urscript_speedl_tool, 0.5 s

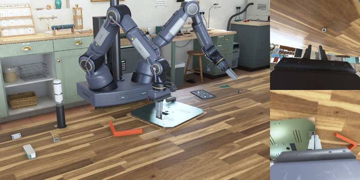R 103 541 1307, -1 100 0, -71 -1 -70, 1. L 608 507 1788, 61 66 -44, 55 5 83, 25. Base. Camera 614, -1 31 95, 100 2 0

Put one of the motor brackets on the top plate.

speedl(in_tool([0.003, 0.002, 0.039, 0.00, 0.00, 0.00]), a=5) # right
rq_move(255) # right
speedl(in_tool([0.055, 0.052, 0.061, -0.27, 0.12, 0.00]), a=5) # left
rq_move(198) # left
set_base([0.000, 0.000, 0.000])
